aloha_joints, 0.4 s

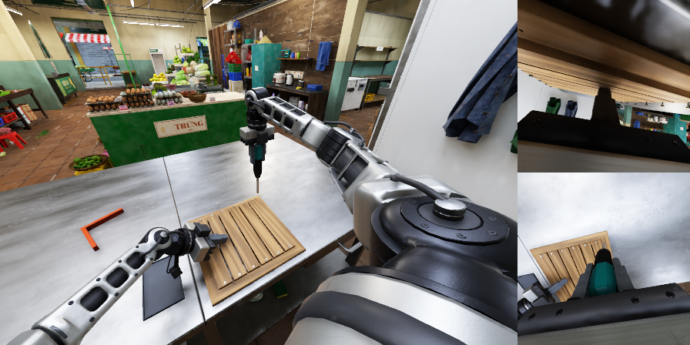R joints 74 58 -54 64 -108 106 -162, 498 -482 981, 0 0 -100, -29 -96 0, 32. L joints 59 -12 -85 43 -70 41 -68, 436 -252 799, -10 -80 -60, 99 -12 0, 0. Torso joints 398. Base. Head -47 33. Camera 101 -65 1292, 57 -61 -54, -73 -68 0
[1.025, -0.215, -1.491, 0.754, -1.215, 0.718, -1.179, 0.00, 1.290, 1.008, -0.936, 1.111, -1.892, 1.854, -2.833, 0.29, 0.398, 0.000, 0.000, 0.000, -0.818, 0.573]

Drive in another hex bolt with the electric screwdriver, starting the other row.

[1.023, -0.218, -1.495, 0.745, -1.218, 0.721, -1.179, 0.00, 1.291, 1.005, -0.936, 1.114, -1.892, 1.855, -2.827, 0.00, 0.398, 0.000, 0.000, 0.000, -0.815, 0.574]
